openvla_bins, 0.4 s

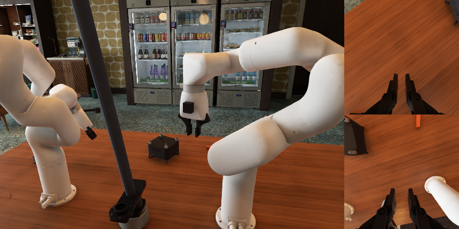R 82 56 876, 3 94 33, 86 14 -48, 26. L -406 97 1149, 35 76 54, 64 23 -73, 15. Camera 582, -2 -94 -33

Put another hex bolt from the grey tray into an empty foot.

128 128 128 128 128 128 76 66 139 132 140 75 109 45
